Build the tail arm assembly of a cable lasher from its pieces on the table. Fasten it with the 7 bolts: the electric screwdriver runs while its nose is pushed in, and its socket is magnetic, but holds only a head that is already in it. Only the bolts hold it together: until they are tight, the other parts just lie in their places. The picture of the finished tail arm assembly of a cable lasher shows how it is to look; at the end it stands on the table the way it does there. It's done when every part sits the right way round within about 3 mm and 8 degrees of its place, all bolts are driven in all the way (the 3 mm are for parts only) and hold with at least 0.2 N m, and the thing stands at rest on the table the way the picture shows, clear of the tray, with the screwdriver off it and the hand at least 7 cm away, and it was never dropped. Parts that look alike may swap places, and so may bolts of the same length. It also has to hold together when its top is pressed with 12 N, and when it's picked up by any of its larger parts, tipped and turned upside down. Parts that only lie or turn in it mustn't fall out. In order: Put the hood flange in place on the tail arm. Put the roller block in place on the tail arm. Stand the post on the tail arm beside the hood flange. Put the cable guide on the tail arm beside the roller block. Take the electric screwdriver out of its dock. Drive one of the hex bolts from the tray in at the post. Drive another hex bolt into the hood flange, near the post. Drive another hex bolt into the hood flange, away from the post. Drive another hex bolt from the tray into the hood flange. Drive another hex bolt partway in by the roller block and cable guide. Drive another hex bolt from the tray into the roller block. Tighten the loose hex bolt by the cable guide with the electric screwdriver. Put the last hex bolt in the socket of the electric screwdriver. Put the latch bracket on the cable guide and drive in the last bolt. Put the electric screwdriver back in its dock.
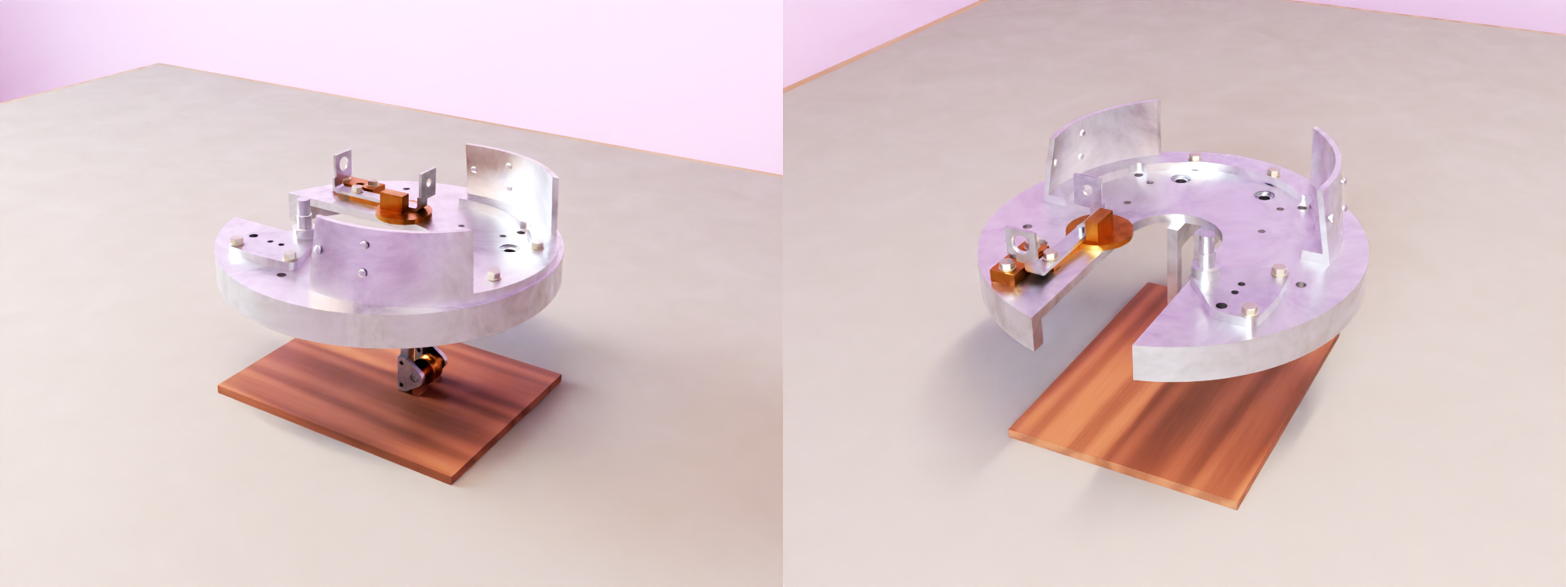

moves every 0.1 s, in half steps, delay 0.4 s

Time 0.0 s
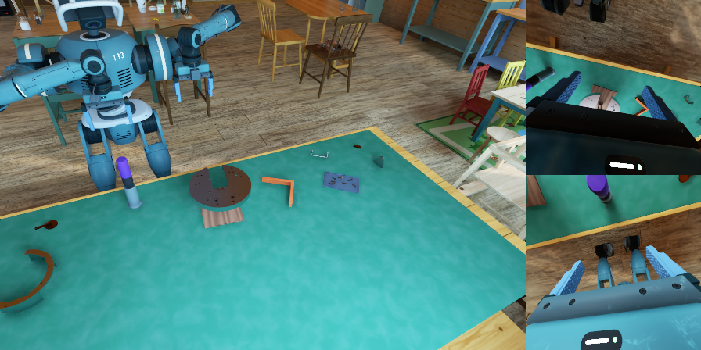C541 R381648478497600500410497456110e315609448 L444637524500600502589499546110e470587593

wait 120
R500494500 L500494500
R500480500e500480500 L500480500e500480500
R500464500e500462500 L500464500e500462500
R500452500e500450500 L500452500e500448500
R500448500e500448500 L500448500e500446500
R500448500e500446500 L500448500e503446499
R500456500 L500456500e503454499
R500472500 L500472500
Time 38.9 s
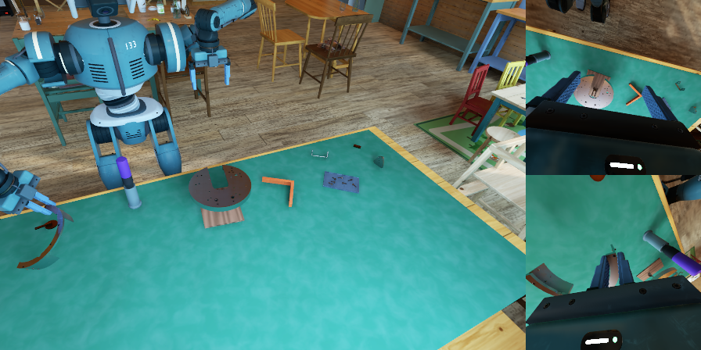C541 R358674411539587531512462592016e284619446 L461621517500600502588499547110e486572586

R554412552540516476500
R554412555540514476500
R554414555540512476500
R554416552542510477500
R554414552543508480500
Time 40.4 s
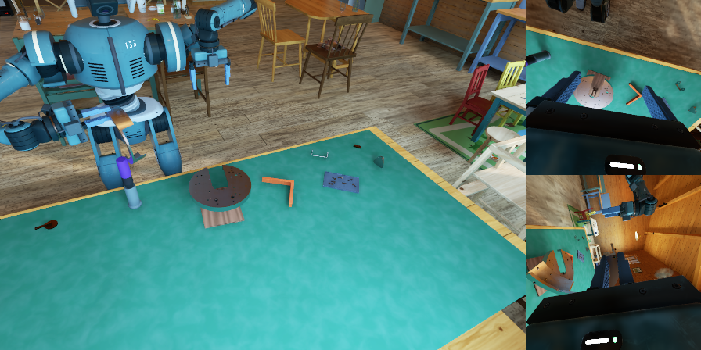C541 R401616453581491558489401500016e286627447 L461621517500600502588499547110e486571586

hold
hold
hold
hold
hold
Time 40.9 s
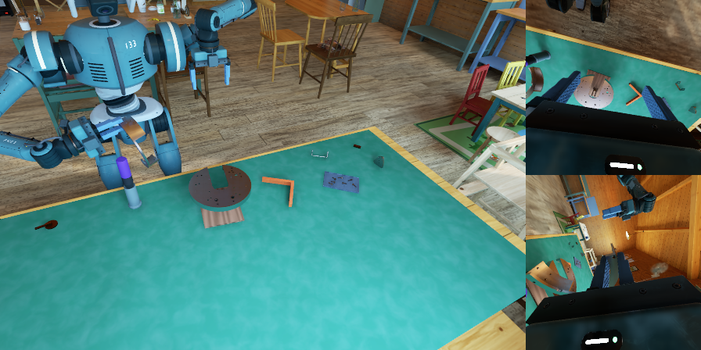C541 R404626457580481557484402489016e289637449 L461621517500600502588499547110e486571586

L500500500499498502500
L500502500497496505500
L501504498497492510500e500512512
Re499496497 L502504496495488513500
L500504496493484517500e501516519
L499506493491480520500
L500508491491478525500e505528523
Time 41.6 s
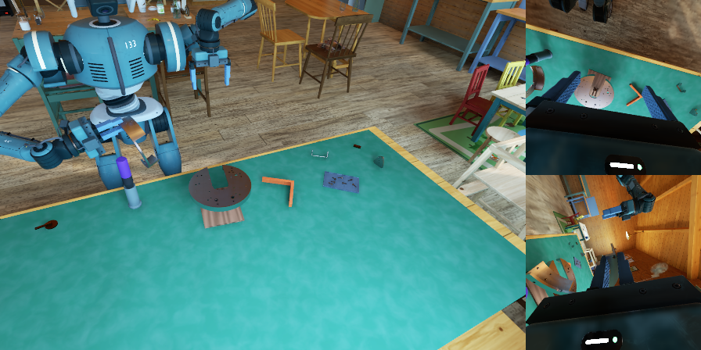C541 R404626457580481557484402489016e289637449 L461621517497600501587502548110e486573587

R500500500 L501508487490476531500e504532525
L498506483488472534500e506540526
L497508480486470538500e507548524
L498508474487470541500e509552521
L497506469488470543500e510556515
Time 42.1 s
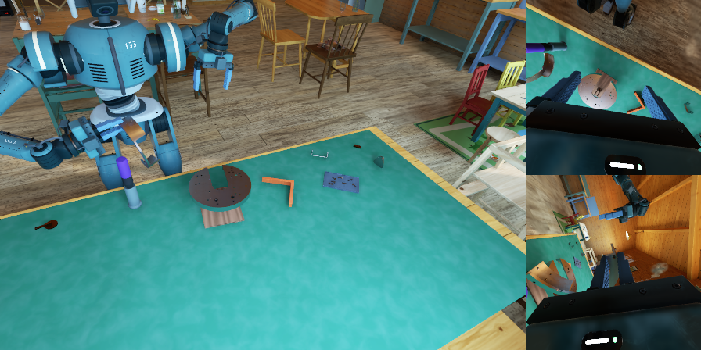C541 R404626457580481557484402489016e289636448 L462623515479598492576521562110e487578592

L493504462487470548500e510560510
L492504457488470551500
L491504454492472552500e512566495
L489504449494474552500
L486504442496476553500
